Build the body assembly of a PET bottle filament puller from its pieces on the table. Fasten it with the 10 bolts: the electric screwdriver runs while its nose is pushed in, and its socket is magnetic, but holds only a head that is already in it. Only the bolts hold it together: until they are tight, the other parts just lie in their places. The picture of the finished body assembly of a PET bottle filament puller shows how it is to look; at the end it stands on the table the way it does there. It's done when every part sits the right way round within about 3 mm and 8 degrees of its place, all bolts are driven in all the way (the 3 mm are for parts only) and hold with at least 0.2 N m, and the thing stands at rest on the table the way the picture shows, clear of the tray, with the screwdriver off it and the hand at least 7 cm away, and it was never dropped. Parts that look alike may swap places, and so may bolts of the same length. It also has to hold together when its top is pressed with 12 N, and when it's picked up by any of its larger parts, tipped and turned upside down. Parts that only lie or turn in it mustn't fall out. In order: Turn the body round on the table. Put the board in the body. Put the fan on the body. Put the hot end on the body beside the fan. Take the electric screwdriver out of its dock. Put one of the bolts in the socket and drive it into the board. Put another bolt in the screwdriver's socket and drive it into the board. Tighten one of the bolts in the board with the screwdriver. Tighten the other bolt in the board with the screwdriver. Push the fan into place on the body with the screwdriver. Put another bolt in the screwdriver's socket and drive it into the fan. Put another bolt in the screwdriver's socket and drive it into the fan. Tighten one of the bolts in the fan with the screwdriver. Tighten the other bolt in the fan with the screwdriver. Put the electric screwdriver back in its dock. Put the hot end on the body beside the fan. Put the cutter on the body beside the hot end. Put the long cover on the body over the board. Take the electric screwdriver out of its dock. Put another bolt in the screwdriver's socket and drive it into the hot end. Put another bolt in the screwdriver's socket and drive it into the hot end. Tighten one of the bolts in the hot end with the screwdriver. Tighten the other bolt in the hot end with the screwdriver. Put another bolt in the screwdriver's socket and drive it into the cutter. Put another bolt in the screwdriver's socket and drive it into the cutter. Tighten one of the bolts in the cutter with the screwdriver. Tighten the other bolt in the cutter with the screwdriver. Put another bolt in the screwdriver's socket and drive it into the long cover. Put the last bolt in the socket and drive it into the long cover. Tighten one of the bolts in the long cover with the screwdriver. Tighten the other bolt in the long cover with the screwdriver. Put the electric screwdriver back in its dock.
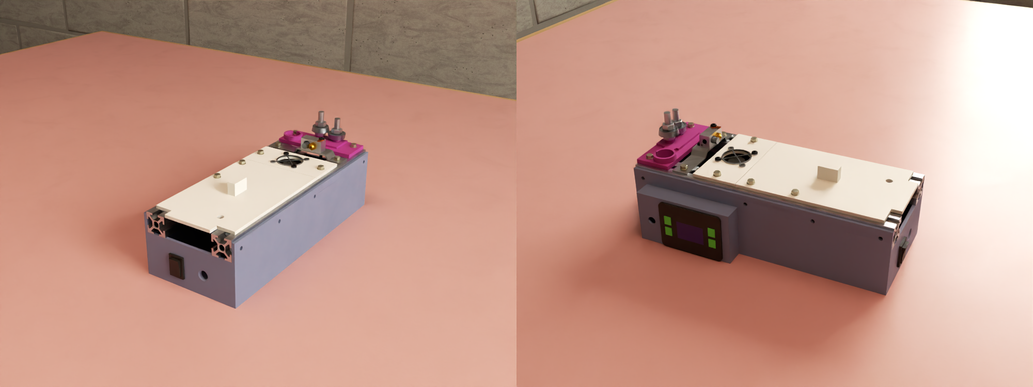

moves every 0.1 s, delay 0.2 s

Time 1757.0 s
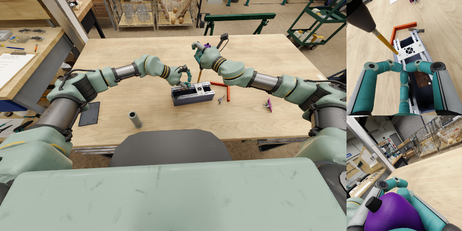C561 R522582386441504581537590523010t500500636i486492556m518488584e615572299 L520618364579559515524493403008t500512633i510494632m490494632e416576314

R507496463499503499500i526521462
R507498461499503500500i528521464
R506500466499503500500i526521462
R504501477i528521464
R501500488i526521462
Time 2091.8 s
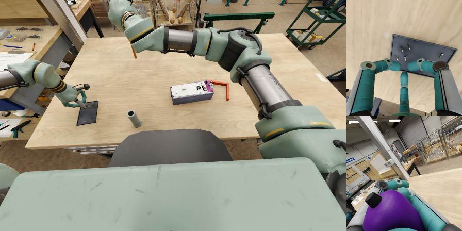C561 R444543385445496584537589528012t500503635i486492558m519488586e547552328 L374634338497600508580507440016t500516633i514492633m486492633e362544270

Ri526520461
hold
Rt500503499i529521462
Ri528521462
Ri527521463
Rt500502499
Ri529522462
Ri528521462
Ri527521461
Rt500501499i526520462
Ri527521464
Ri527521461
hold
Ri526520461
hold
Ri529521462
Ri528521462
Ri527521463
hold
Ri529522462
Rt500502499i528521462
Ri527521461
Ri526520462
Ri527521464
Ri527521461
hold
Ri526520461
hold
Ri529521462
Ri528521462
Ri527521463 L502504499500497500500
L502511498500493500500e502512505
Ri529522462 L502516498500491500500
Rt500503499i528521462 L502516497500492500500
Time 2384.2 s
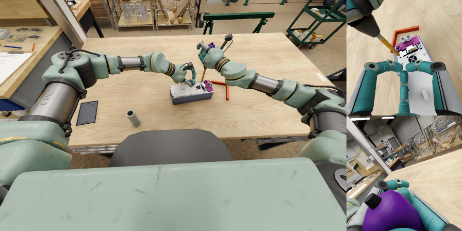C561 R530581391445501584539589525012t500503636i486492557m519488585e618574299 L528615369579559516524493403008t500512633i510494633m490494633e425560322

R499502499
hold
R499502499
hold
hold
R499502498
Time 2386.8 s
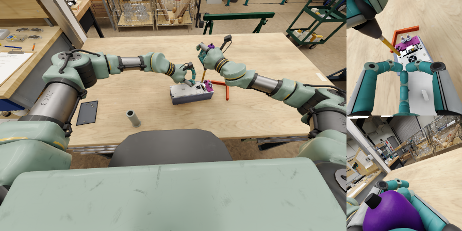C561 R530583392445503583540589524012t500503636i486492557m519488585e618574300 L528615369579559516524493403008t500512633i510494633m490494633e425560322

hold
hold
hold
hold
hold
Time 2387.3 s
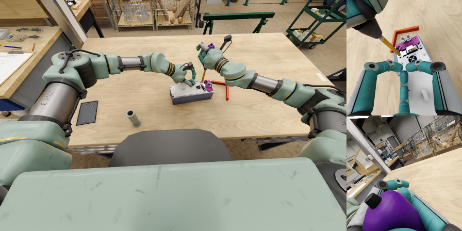C561 R530583392445503584540589524012t500503636i486492557m519488585e618574300 L528615369579559516524493403008t500512633i510494633m490494633e425560322

hold
hold
hold
hold
hold
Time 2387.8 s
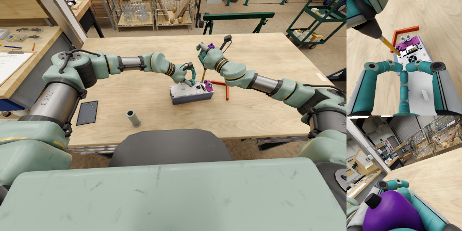C561 R530583392445503584540589524012t500503636i486492557m519488585e618574300 L528615369579559516524493403008t500512633i510494633m490494633e425560322

hold
R497499498501498501500
R497498497501497502500
R497498497501496502500
R497496496501496502500
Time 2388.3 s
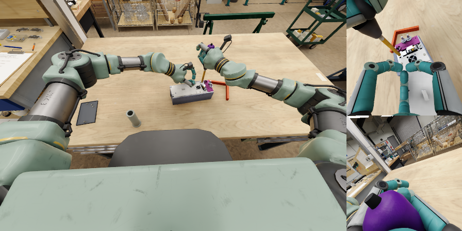C561 R529583392444503583540588524012t500503636i486492557m519488585e618574300 L528615369579559516524493403008t500512633i510494633m490494633e425560322

R498490496
R499485496
hold
R499492497
hold
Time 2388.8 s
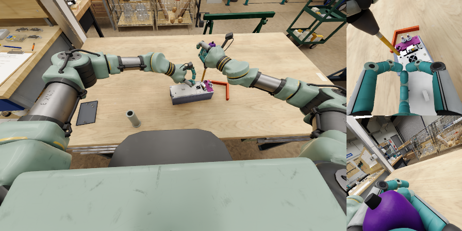C561 R529580390441501580537589526012t500503636i486492557m519488585e619573298 L528615369579559516524493403008t500512633i510494633m490494633e425560321

hold
hold
hold
R499498499500500499500
hold
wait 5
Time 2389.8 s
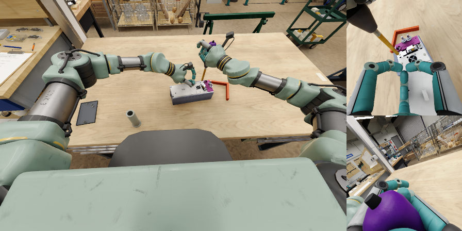C561 R529579390441500581537589527012t500503636i486492557m519488585e619573298 L528615369579559516524493403008t500512633i510494633m490494633e425560321

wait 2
R499497498
R499492496
R501485493
R504483482500502499500
R508488468500503499500
R509496460500504499500
R510501460500504500500
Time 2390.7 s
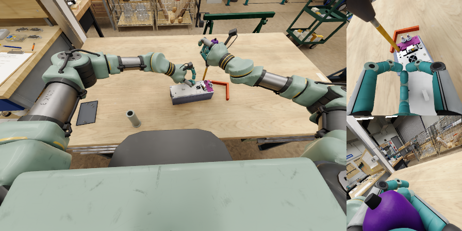C561 R531575384442500582538589527012t500503636i486492557m519488585e622569296 L528615369580559516524493403008t500512633i510494633m490494633e425560321

R506506471
R503511484
R499510494499500499500
hold
R499500499
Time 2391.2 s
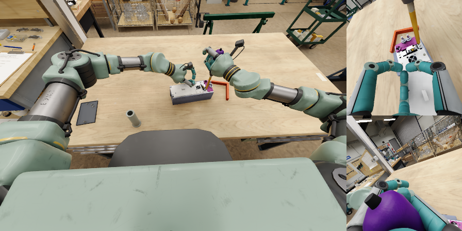C561 R534578374445500584538589525012t500503636i486492557m519488585e627571290 L528615369579559516524493403008t500512633i510494633m490494633e425560322

hold
hold
hold
hold
hold
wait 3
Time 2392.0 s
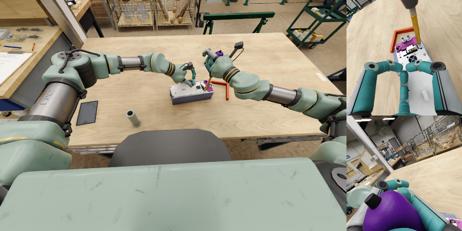C561 R534579374445500584539589525012t500503636i486492557m519488585e627572289 L528615369579559516524493403008t500512633i510494633m490494633e425560321

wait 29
R499499499
R499500499
R499501499
R499501499
R499501499
hold
R499500499
R499500499
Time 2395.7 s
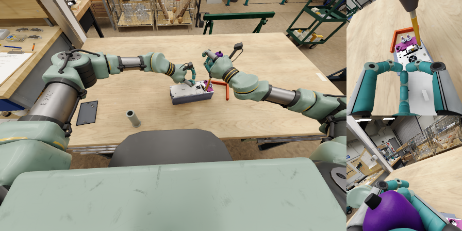C561 R534580374445500584539589525012t500503636i486492557m519488585e627572289 L528615369579559516524493403008t500512633i510494633m490494633e425560321

R498500499
R498500500
R498501500
hold
R498502500
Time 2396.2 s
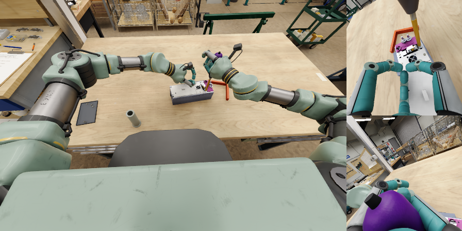C561 R534580374445500584539589525012t500503636i486492557m519488585e626573289 L528615369579559516524493403008t500512633i510494633m490494633e425560321

hold
R499502500
R499502499
R499502499
R499503499
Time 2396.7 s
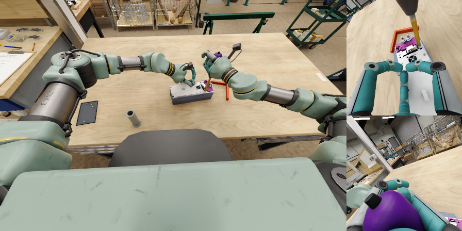C561 R533581375445502584539589524012t500503636i486492557m519488585e626572290 L528615369579559516524493403008t500512633i510494633m490494633e425560322

hold
hold
hold
R499502499
hold
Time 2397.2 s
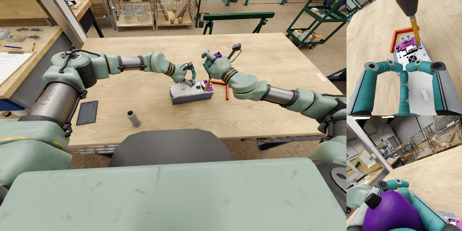C561 R534581375445502584540588524012t500503636i486492557m519488585e626572290 L528615369579559516524493403008t500512633i510494633m490494633e425560322

hold
hold
R499501499
hold
R499502499
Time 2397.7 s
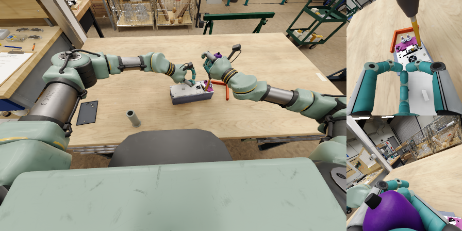C561 R534582375445502584539589524012t500503636i486492557m519488585e626573290 L528615369579559516524493403008t500512633i510494633m490494633e425560322

hold
hold
hold
R499502499
hold
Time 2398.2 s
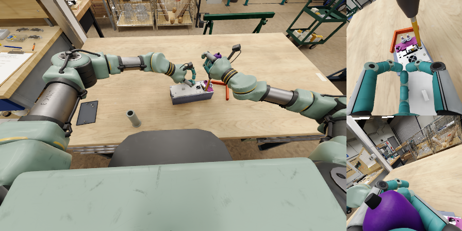C561 R534582375445502584540589524012t500503636i486492557m519488585e626573290 L528615369579559516524493403008t500512633i510494633m490494633e425560322

hold
hold
hold
hold
hold
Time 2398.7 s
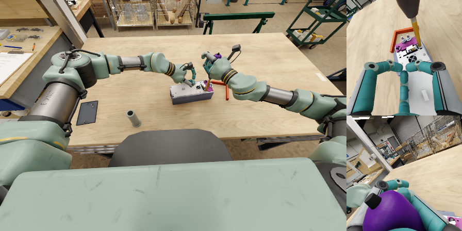C561 R534582375445502584540589524012t500503636i486492557m519488585e626573290 L528615369579559516524493403008t500512633i510494633m490494633e425560322

R499502499
hold
R499502500t500503498
hold
R499502499
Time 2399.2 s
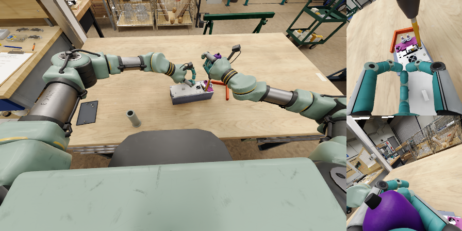C561 R534582375445502584540589524012t500503636i486492557m519488585e626573290 L528615369579559516524493403008t500512633i510494633m490494633e425560322

R499502499
hold
hold
hold
hold
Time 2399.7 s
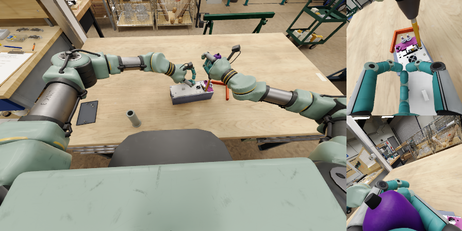C561 R534583375445502584540589524012t500503635i486492557m519488585e626573290 L528615369579559516524493403008t500512633i510494633m490494633e425560322

hold
hold
hold
hold
hold
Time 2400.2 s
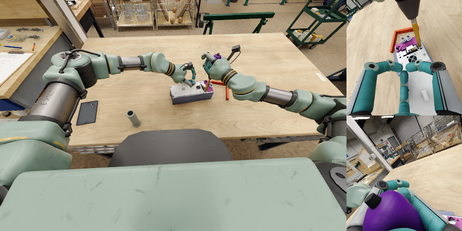C561 R534583375445502584540589523012t500503635i486492557m519488585e626573290 L528615369579559516524493403008t500512633i510494633m490494633e425560322

hold
hold
hold
hold
hold
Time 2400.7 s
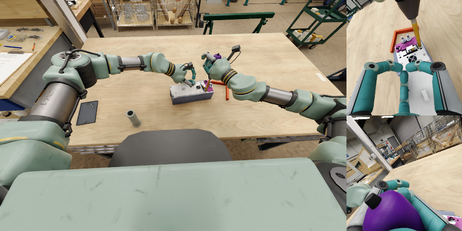C561 R534583375445502584539589523012t500503635i486492557m519488585e626573290 L528615369579559516524493403008t500512633i510494633m490494633e425560322

hold
hold
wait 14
R498499499502498501500
R498498498502497501500
R498498498502496500500
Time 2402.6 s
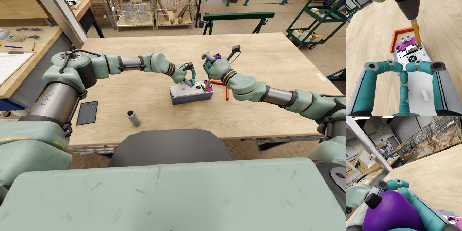C561 R534583375445502584540589523012t500503635i486492557m519488585e626573290 L528615369579559516524493403008t500512633i510494633m490494633e425560322

R498495497502496500500
R499489497
R500485497
hold
hold
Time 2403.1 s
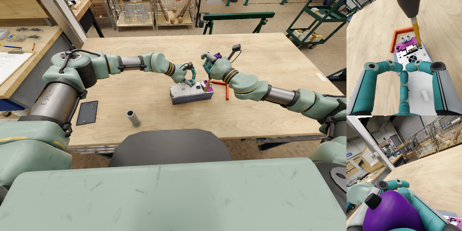C561 R533581374441501581538589526012t500503635i486492557m519488585e627572289 L528615369579559516524493403008t500512633i510494633m490494633e425560322

hold
hold
hold
hold
hold
hold
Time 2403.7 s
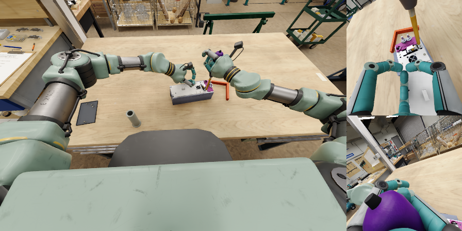C561 R533579373441500581537589527012t500503635i486492557m519488585e627571288 L528615369579559516524493403008t500512633i510494633m490494633e425560321

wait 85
Ri527521464
hold
hold
hold
hold
hold
hold
hold
hold
R499496499 L498498499500499500500t500501500i502499500m499499500
R499488498 L491497500495495500500
R498478498 L483496502490490501500t500503500i503499500m497499500
R489470500 L471495506483484501500
R477468502 L463494508478479501500t500503500i502499500m497499500e484480498
R461471504499500500500e476485536 L455494509473475500500i502499500
R450477507499501499500 L450494510471472500500
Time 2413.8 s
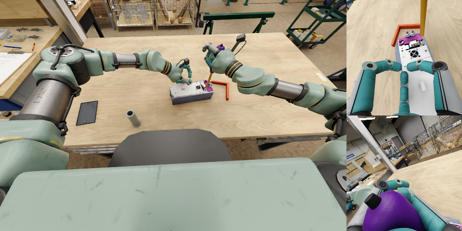C561 R531571373441500581537589528012t500503635i486492557m519488585e627568290 L521614371577562518538479410013t500515633i513493633m487493633e422556321

R444477508499501499500 L448494510470470500500
R443480508499501499500 L448497507471469500500
R443481507 L449498505472468499500
R442482507499501500500 L449498503472468499500
R441481508 L448499502473467500500e485479491
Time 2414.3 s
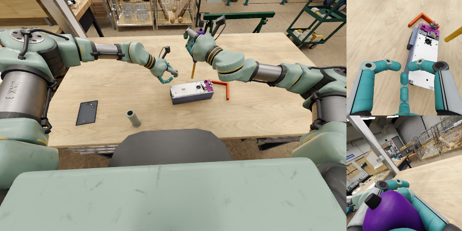C561 R509561377442500581538589527012t500503635i486492557m519488585e613562308 L498613375568570521570446453017t500516633i514492633m486492633e412545318

R441481508499502500500 L447500502474467500500
R442480507 L446501500475466500500
R443480506 L446503499475465499500
R444480506500501499500 L447503498476464499500
R445480506 L448504497477464499500e483496490
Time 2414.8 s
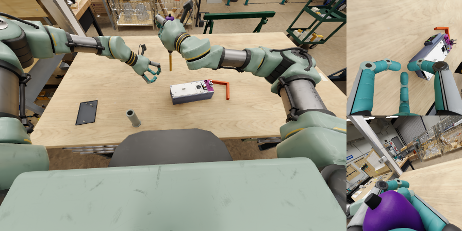C561 R480552382443500582538589525012t500503635i486492557m519488585e583558325 L471613376556579523575439525017t500516633i514492633m486492633e402533312

R446480505499501499500 L449503495478464500500e479501488
R446480505499501500500 L448504493479463500500e476506486
R450483505 L448505491480462499500e477508485
R457486506500501500500 L448506489480462499500e477511483
R469488505 L449506489481461499500e477512483
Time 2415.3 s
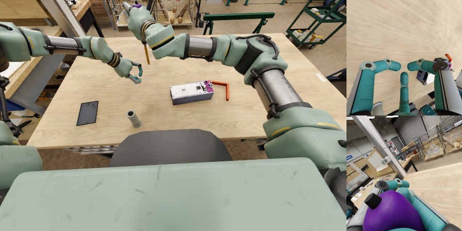C561 R455548383444501583538589525012t500503635i486492557m519488585e560555328 L448619373546586523547455575017t500516633i514492633m486492633e392534305

R479490503 L450505489482461500500e479512484
L450506488483461500500e480511484
R497497499t500502499 L450508486484461500500e482511484
L451508484485460500500e482511483
L452508482486459500500
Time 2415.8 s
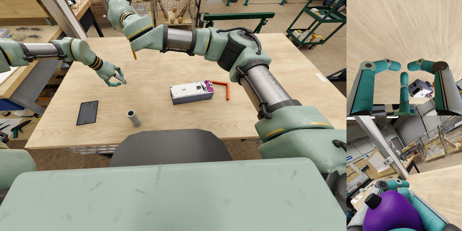C561 R447544388445500584538589525012t500503635i486492557m519488585e549552331 L425623371532592521485482597017t500516633i514492633m486492633e383539297

L453506480486459500500e485507483
Ri527520464 L453506478487459500500
L453506478488459500500e486507483
L454506478489459501500e486510483
L455508476490459501500
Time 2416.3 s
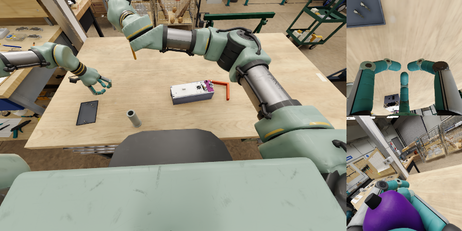C561 R447544388445500583538589525012t500503635i486492557m519488585e549552331 L405626363521596518433500575017t500516633i514492633m486492633e377541290

L457510475490459502500
L461510476492463502500
L467508480493468502500e493510489
L476505484495476501500
L484503488497483501500
